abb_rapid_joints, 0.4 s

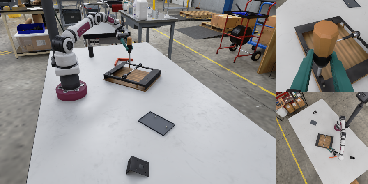R joints -49 69 42 -93 131 -100, 420 227 164, 20 -81 -56, -97 -24 0, 30. Camera 53 -998 575, 29 81 -52, 94 -33 1
MoveAbsJ [-48.8,68.8,42.0,-92.5,131.2,-99.9], vmax, fine, tool0;
g_MoveTo 30.3;

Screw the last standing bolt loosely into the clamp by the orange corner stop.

MoveAbsJ [-48.8,69.0,42.5,-91.8,130.3,-98.8], vmax, fine, tool0;
g_MoveTo 1.4;
